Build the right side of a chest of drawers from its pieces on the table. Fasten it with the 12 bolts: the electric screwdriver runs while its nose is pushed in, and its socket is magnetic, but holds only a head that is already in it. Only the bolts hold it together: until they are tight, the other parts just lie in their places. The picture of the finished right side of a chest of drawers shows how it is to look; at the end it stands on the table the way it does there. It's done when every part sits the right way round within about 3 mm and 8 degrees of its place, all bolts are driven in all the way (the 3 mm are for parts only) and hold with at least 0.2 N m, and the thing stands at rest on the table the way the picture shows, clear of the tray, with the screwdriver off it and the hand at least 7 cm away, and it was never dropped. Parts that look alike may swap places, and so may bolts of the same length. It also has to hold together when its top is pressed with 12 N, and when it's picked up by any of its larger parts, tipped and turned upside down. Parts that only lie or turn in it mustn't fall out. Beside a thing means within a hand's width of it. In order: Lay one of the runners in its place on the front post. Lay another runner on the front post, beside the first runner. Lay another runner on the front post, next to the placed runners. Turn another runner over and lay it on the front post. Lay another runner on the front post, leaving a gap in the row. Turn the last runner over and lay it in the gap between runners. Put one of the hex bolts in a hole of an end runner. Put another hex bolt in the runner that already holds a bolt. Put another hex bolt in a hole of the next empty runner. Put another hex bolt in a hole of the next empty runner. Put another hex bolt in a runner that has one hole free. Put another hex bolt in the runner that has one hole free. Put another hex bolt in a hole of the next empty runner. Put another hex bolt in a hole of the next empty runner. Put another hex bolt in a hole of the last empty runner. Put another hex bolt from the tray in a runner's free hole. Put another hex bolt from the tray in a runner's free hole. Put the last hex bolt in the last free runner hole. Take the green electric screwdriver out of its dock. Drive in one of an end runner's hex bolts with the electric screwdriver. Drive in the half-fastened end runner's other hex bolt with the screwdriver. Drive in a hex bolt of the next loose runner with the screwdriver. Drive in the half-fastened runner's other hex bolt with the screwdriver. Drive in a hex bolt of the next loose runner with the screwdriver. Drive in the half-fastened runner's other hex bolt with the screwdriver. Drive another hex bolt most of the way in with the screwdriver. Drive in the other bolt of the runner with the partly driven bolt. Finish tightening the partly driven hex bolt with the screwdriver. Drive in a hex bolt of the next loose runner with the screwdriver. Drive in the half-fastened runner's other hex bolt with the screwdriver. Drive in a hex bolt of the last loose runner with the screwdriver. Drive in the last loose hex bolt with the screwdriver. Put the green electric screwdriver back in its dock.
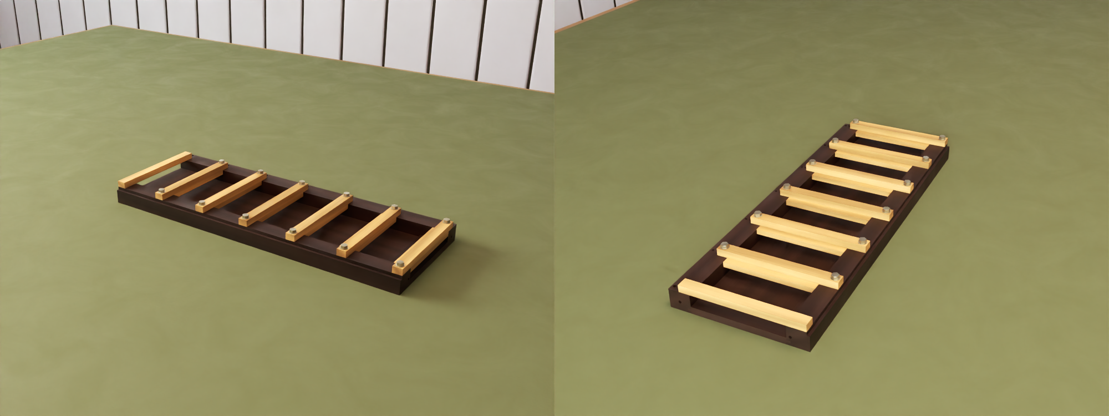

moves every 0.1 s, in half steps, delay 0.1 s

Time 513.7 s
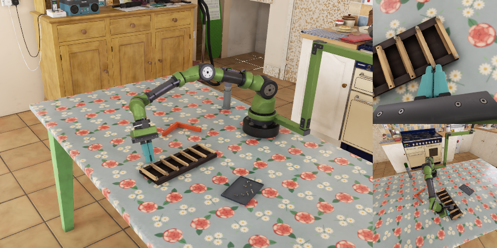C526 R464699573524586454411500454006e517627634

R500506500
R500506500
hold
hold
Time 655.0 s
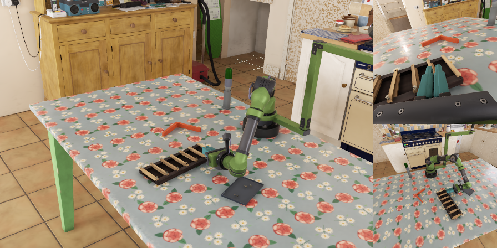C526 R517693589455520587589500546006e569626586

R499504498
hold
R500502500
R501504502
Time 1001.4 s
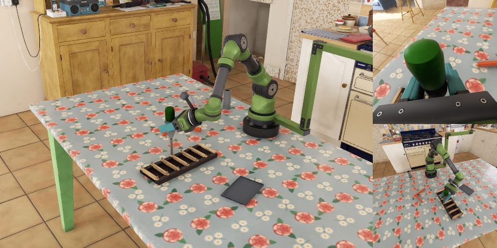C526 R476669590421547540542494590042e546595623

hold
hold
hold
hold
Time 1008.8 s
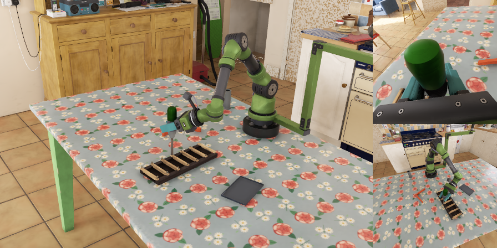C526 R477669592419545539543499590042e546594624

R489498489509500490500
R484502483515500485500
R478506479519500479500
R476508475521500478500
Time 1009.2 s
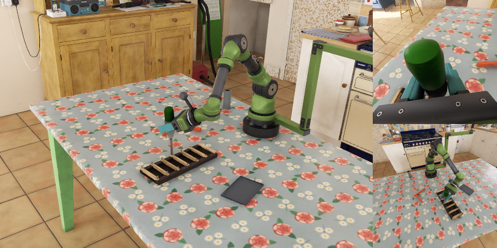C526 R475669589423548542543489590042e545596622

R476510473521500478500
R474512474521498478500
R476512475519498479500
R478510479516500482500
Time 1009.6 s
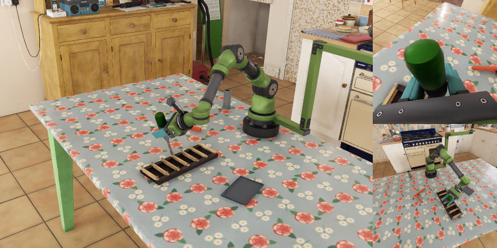C526 R470671584432553551539466586042e542604615

R485506485512500488500
R491502493508500492500
R495490498
R498478501498500501500
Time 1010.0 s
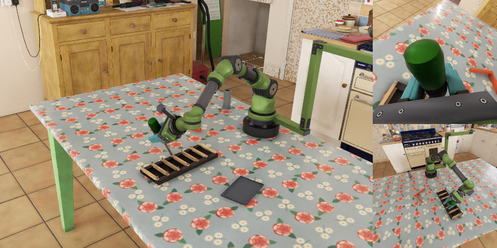C526 R467673581438554557534454582042e540612609

R500464500488500512500e503470523
R502458499479500522500
R503462501473500529500
R502472504469500530500
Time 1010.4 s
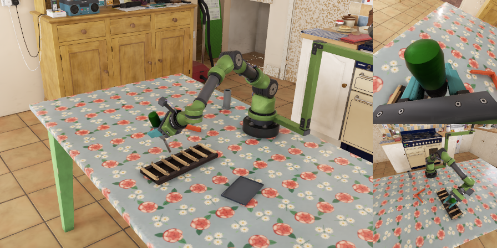C526 R466667581434553552538463585042e541607613

R503484501472500527500
R503494501479500522500
R503504501485500515500
R501506502491500508500
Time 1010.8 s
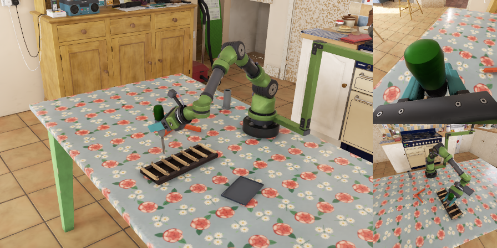C526 R467663581423548542542489590042e543600618

R501506502495500504500
R500506500497500503500
R500504500
hold
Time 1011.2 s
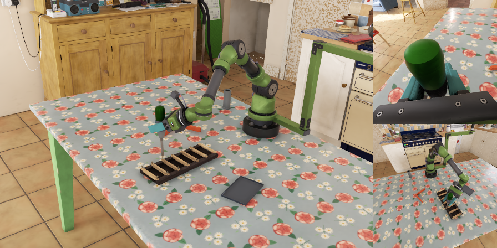C526 R467665582421547540543496590042e543599619

hold
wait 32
R501500502
R501504502
R499506503
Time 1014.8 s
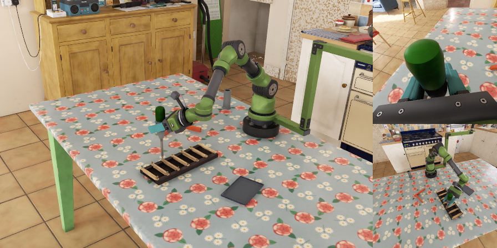C526 R467665582421546540543496590042e543600619

R499506503
R499504503
R501504502
hold
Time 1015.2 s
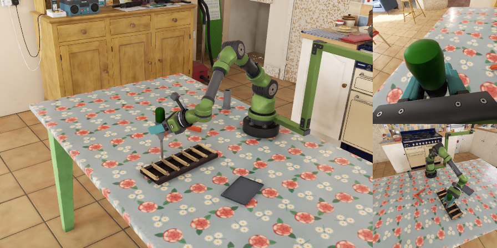C526 R467667582421546540543496590042e543600619

hold
hold
hold
hold
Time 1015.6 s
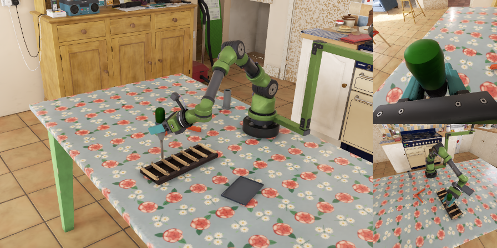C526 R467667582421547540543496590042e543600619

hold
hold
hold
hold
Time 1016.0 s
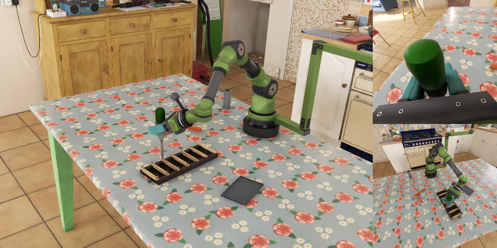C526 R467667582421547540543496590042e543600619

hold
hold
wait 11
R500504500
R500508500
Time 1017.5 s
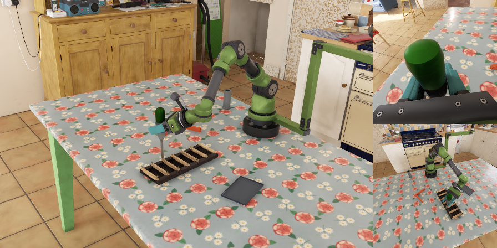C526 R467667582421547540543496590042e543600619

R500510500
hold
hold
hold
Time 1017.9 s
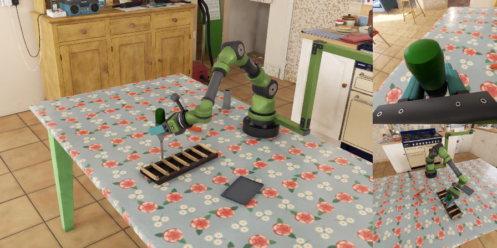C526 R467668582421546540543496590042e543600618

R500506500
R500508500
R500510500
R500510500
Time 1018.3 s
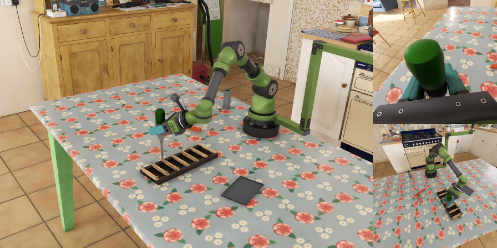C526 R467668582421546540543496590042e543600619

hold
hold
hold
hold
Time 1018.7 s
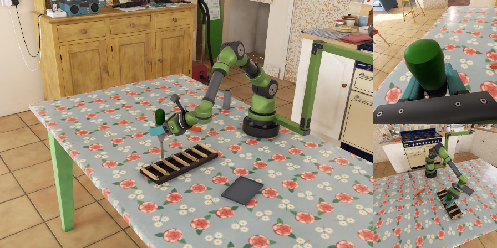C526 R467668582421547540543495590042e543601618

hold
hold
hold
hold
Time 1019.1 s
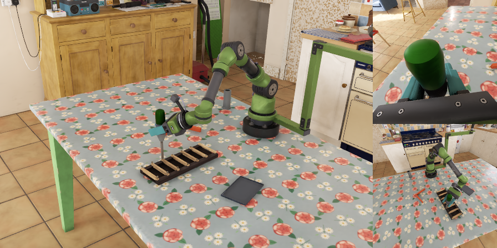C526 R467668582421547540543495590042e543601618

hold
hold
hold
hold
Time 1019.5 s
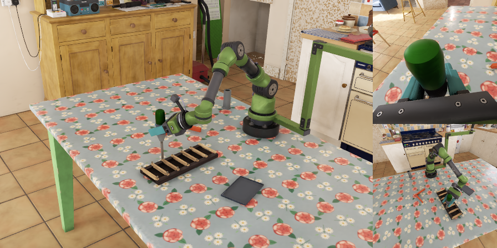C526 R467668582421547540543495590042e543601618

hold
hold
hold
hold
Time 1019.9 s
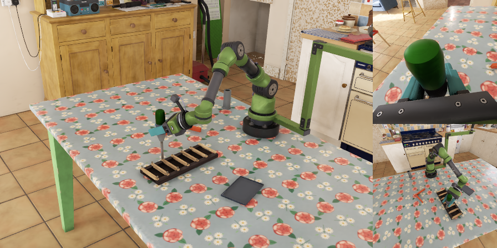C526 R467669582421547540543495590042e543601618

hold
hold
hold
hold
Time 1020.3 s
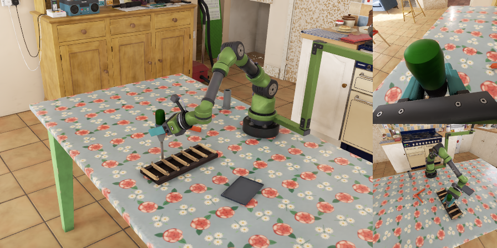C526 R467669582421547540543495590042e543601618

hold
hold
hold
hold
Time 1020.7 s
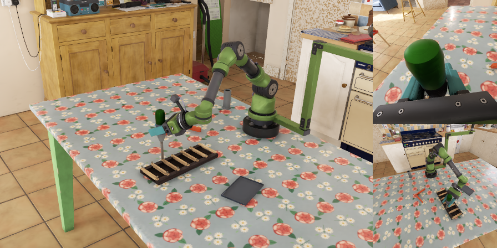C526 R467669582421547540543496590042e543601618

hold
hold
hold
hold
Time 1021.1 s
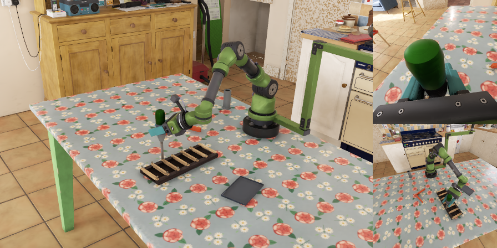C526 R467669582421547540543496590042e543601618

hold
hold
hold
hold
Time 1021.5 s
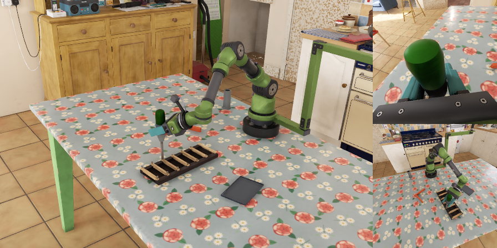C526 R467669582421547540543496590042e543601618

hold
hold
hold
hold
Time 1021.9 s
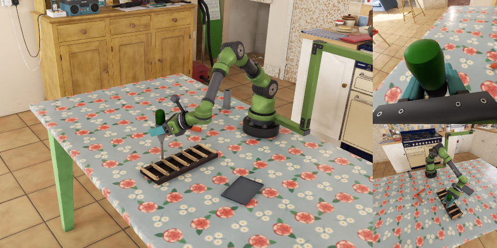C526 R467669582421547540543496590042e543601618

hold
hold
hold
hold
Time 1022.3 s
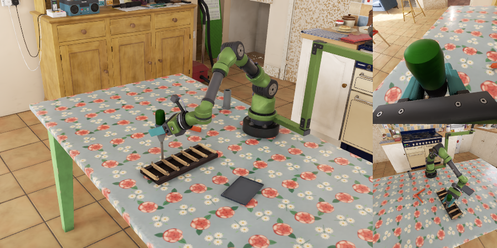C526 R467669582421547540543496590042e543601618

hold
hold
hold
hold
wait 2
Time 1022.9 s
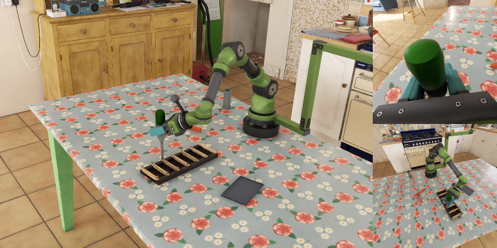C526 R467669582421547540543496590042e543601618

hold
R502498499502500504500
R507494495505500507500
R512492488511500511500
